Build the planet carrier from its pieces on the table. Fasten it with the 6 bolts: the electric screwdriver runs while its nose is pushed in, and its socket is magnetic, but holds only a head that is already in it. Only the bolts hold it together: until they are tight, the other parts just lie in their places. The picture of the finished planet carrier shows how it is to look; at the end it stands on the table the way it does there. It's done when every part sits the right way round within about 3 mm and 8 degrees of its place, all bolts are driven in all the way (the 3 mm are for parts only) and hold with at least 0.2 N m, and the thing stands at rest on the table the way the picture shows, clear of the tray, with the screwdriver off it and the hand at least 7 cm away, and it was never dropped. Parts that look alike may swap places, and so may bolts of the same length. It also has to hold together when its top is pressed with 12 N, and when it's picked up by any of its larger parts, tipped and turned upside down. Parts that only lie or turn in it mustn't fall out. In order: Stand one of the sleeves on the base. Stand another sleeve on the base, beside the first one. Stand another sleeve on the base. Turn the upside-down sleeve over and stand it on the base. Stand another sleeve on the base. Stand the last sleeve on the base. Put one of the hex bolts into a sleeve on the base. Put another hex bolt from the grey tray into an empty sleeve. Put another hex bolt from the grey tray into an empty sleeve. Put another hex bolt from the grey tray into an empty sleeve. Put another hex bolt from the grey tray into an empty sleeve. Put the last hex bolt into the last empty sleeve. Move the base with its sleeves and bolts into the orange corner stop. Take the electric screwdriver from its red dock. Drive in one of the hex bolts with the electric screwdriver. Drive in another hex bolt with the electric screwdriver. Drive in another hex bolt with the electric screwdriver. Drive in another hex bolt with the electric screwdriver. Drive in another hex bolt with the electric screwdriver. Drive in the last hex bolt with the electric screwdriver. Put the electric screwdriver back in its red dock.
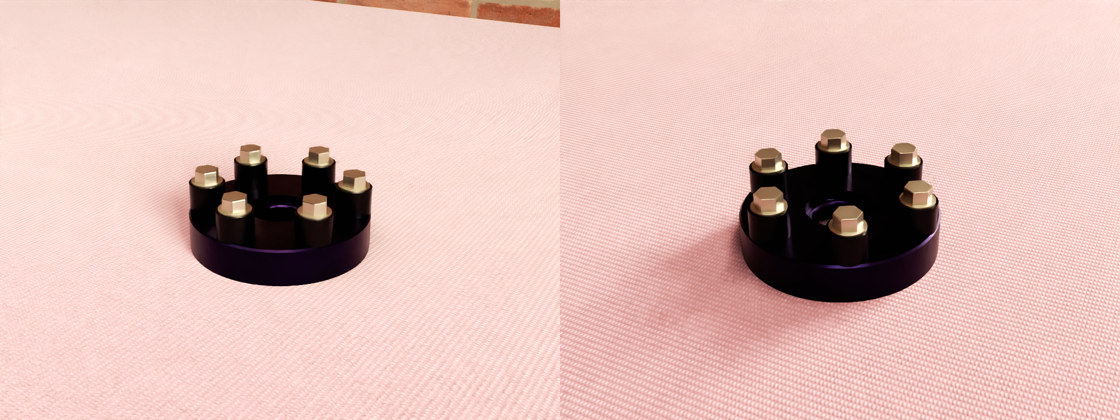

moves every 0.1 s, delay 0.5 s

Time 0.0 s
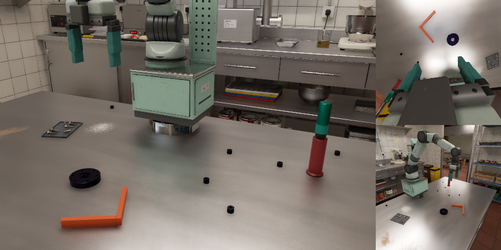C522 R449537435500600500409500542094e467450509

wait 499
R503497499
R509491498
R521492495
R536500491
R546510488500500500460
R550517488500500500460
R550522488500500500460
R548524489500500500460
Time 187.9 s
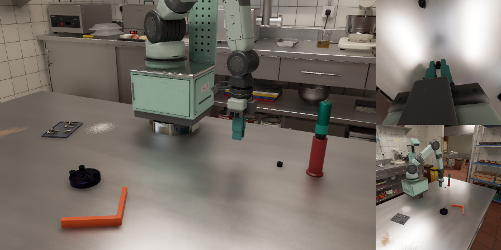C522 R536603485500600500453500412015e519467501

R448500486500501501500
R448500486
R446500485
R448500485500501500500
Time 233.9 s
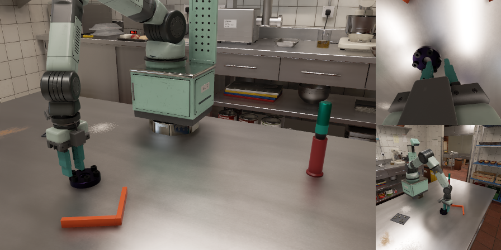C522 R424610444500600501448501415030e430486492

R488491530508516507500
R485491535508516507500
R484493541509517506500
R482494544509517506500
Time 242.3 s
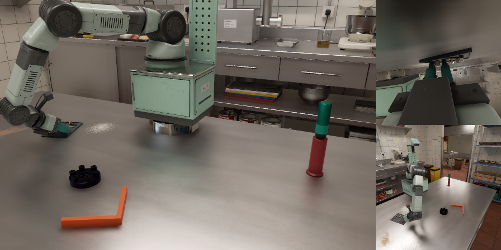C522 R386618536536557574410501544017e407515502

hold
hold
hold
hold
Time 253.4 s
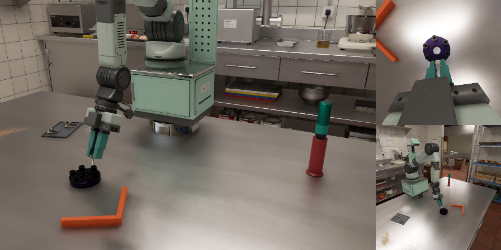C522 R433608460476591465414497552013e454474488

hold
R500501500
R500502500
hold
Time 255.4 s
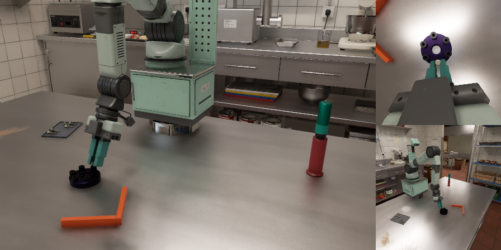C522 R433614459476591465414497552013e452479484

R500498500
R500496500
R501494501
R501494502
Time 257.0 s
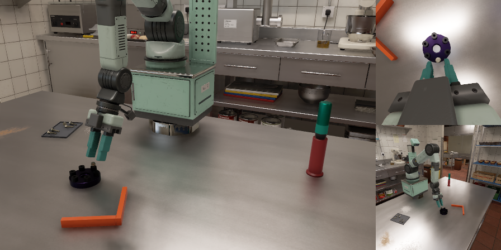C522 R434609460476591465414497552030e454475487

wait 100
R500499500500501499500
R499494502502503498500
R498488504505506497500
R493484511507511495500
R486483519508514493492
R478485529509515491500
R473489536509514491500
R468492541509514491500
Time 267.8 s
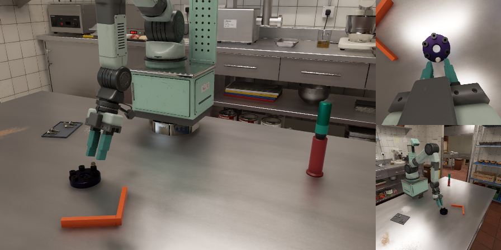C522 R434608461477591467415498553030e454473488

R467494544508514491500
R467496543507513491500
R466498543506512491500
R465501544506512491500
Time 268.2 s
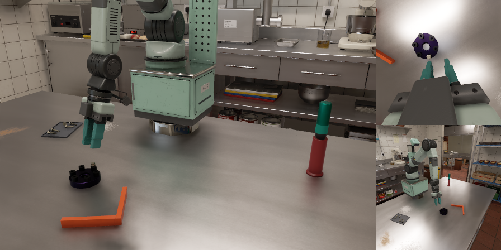C522 R429601468481596481426499567026e453466495

R466503544505511491500
R466505543505511491500
R466506542504511491500
R466509542504512491500
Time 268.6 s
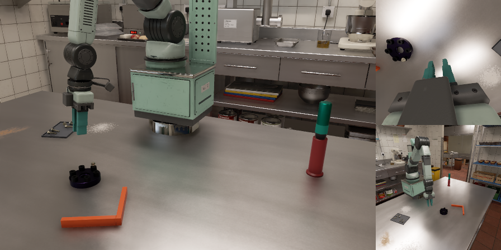C522 R415599486492600495441499581022e439463505

R465510542504513490500
R467513539504513489500
R469515538503514488500
R475518531502514488500
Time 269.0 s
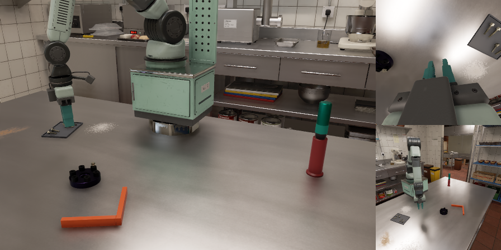C522 R401599504505600503455500589022e425465517

R480520523502514488500
R486520515502513489500
R492518509501511491500
R497511503500506495500
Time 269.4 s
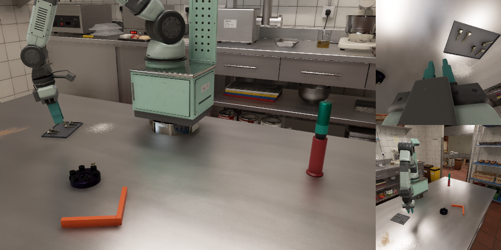C522 R386604521520598506472500596022e411474526

hold
hold
R500500500500500500500
hold
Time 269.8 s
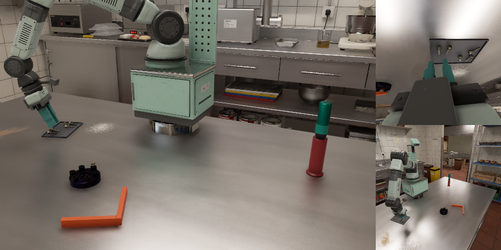C522 R378611531538592503492500600022e399489533

hold
hold
hold
hold
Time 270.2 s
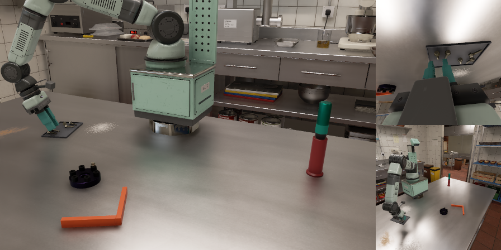C522 R377614532543590501497501600022e397493534

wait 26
R500500500500500500491
R500502500500502500500
R500504500500505500500
R501505500500505500500
R501506500500503500500
R501506500
R500505500
R500504499
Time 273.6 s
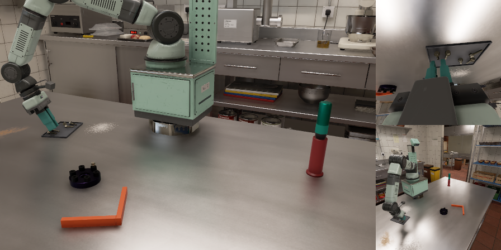C522 R377615532543590500499501600013e397493535

R500504500
R500503500
R500502500
R500502500
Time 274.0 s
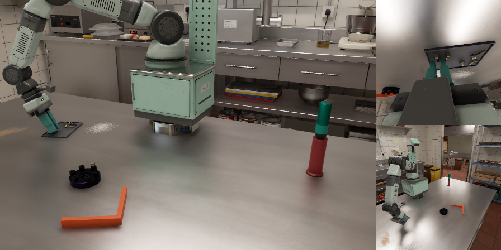C522 R377617532543590498503500600013e396495535

hold
R500502500
R500502500500500500487
R500500500
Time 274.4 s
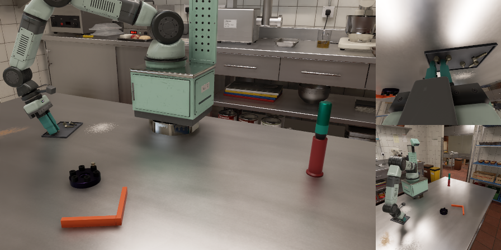C522 R377619532543590498503501600013e395496535

hold
hold
hold
hold
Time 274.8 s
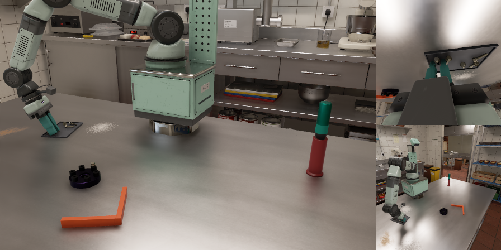C522 R377619532543590498503501600013e395497535

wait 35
R500494500
R500485499500501500500
R506479490500504500500
R514480477500508500500
R522486465500510500500
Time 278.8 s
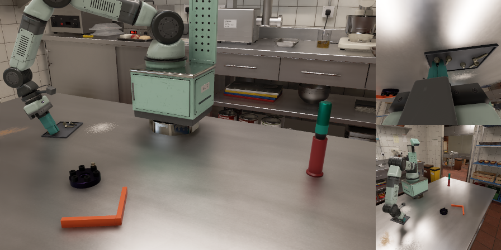C522 R377619532543590498503501600004e395497535

R527491459500509500500
R531494455500508499500
R530497454500507499500
R530501454500507500500
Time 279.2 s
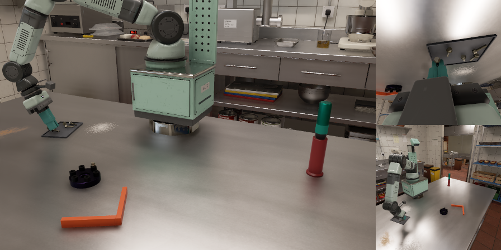C522 R379613529542590496507501600004e397492535

R529503455500507500500
R529505456499507500500
R530507454499507500500
R529511458500508500500
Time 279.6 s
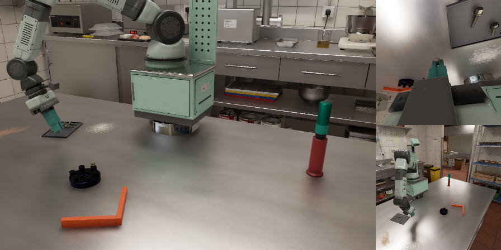C522 R390609512542590491520500598004e403485528

R524514464500509500500
R516516475500508500500
R508517486499506500500
R503513495
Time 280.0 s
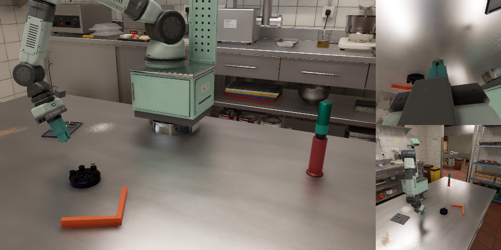C522 R403611493541590487530500595004e408484518

R500506499500501500517
R499502500
hold
hold
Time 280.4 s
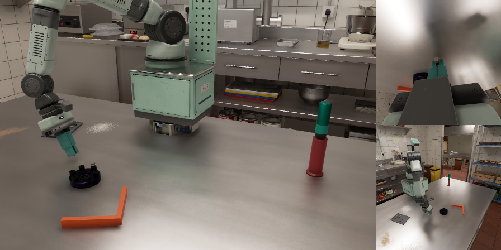C522 R412617480539590483540500591004e411487510

hold
R499499501498500497500
R498496502495500491500
R497495502493500486500
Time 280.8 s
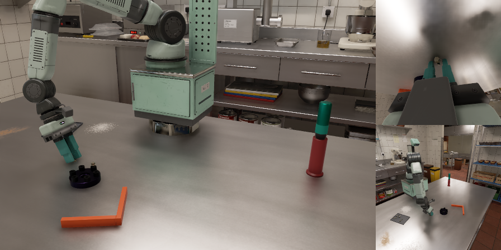C522 R412620479539590482542500591021e410490509

R497495502492500483500
R496496502492500482500
R495496503492501482500
R496497502492500483500
R496498502492500484500
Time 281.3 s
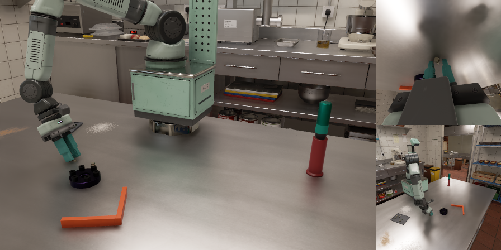C522 R411619479546586478542500591021e407492512

R497499501494500489500
hold
hold
R500500500500500499500
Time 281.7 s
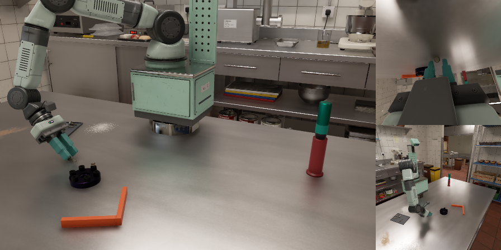C522 R410617480566568469543500590021e399502520

hold
hold
hold
hold
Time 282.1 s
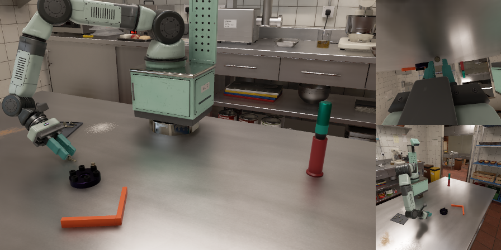C522 R409616481574557465542501591021e395511525

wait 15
R501502499
R501503499
R501504499
R500503500
R500502500
R500502500
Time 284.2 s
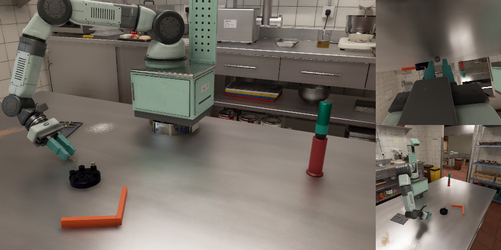C522 R409616481575557465542500591021e395511525

R500502500
R500502500
hold
R500502500
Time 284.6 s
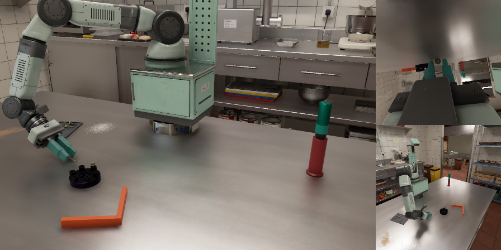C522 R409618480575557465542500591021e395512524

R500502500500500501478
R500500500500500500500
hold
hold
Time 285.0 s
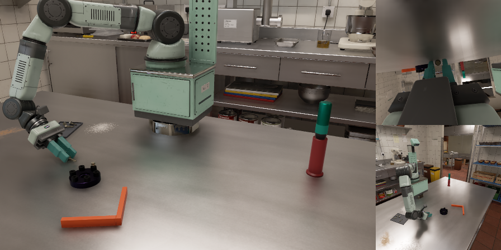C522 R409618480575556465542500591021e395513524

hold
hold
hold
hold
hold
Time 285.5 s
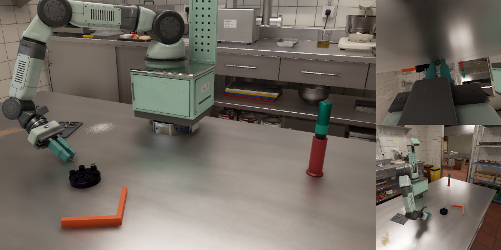C522 R409618481575556465542500591013e395513524

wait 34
R500495499501501501500
R499489498501503503500
R496486492503506506500
R493487485505510509500
R492488479507513511500
R493489477508514512500
R495489477509514512500
R498490479509513511500
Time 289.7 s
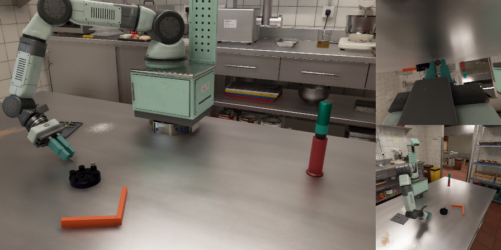C522 R409616480573558464544500590013e395510524

R501490480509513510500
R504491482510513510500
R506492484511514510500
R509493485511514509500
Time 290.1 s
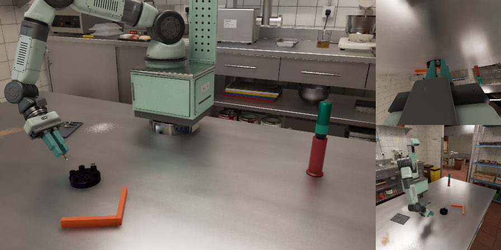C522 R406611472557571459559500581013e400497521

R512493486511513508500
R513494488512513508500
R514495489513513507500
R513496489513513507500
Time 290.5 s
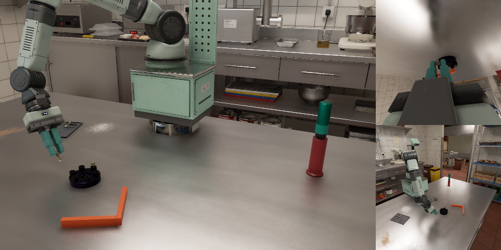C522 R406607464537584461573499568013e410485514

R514497489513513506500
R514497488513514506500
R513498489514514505500
R513498488514513504500
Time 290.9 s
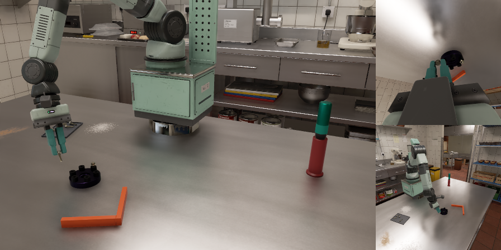C522 R411605458519593470585499552013e425477503

R511499489514513503500
R510500488514514503500
R508501489514513502500
R507502489514513501500
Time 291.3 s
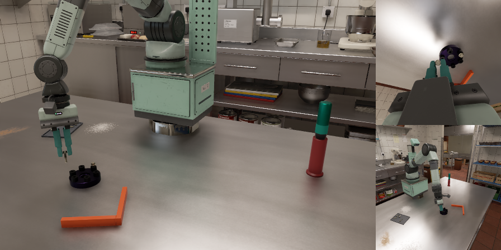C522 R416603454507599485594499535013e447476489

R506503490515513501500
R505503490515514500500
R502504491514513499500
R501505493513513498500
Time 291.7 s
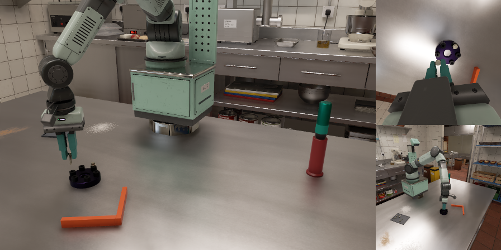C522 R421603449501600505599498516013e467484478

R500507496511510498500
R500509499507506499500
R500508500503503499500
hold
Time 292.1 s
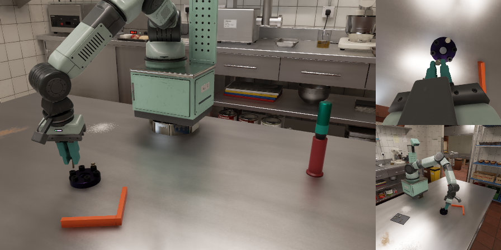C522 R424603444502597526600498496013e473498471

hold
hold
hold
hold
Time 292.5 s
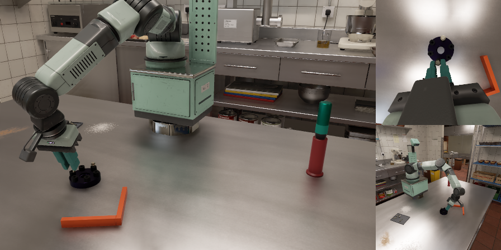C522 R424606442509591540598498482013e468510469

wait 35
R500501500
R499503500
R498504499
R499504499
R500503500
R500503501
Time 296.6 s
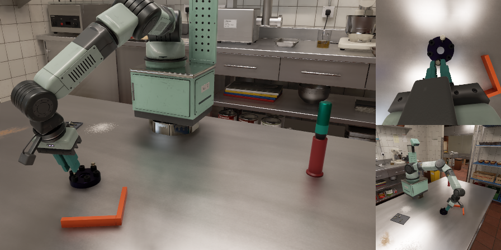C522 R424607442510591540598498481013e467511469

hold
R500502500
hold
R500501499
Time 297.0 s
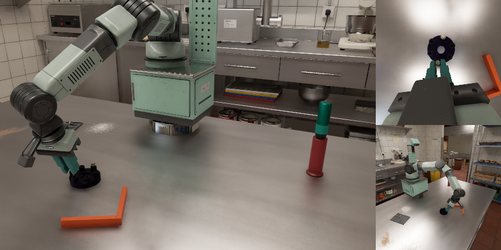C522 R424608442510591540598498481013e466512468

R499501500
R500502500
R500502500
hold
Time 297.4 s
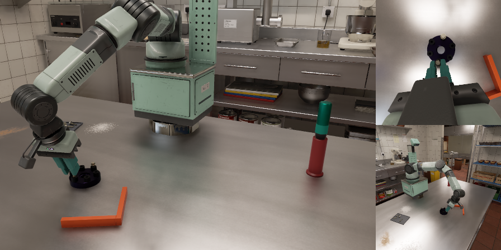C522 R424609442510591540598498481013e466513468

R500502500
R500503500
R500504500
R500504500
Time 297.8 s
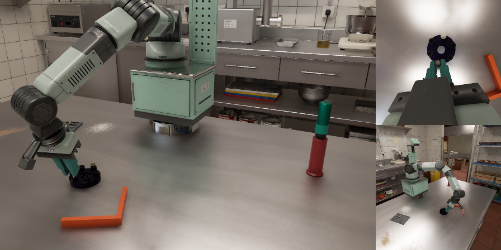C522 R423610442510591540598498481013e466513468

R501504500
R501505500
R500505500
R500504500
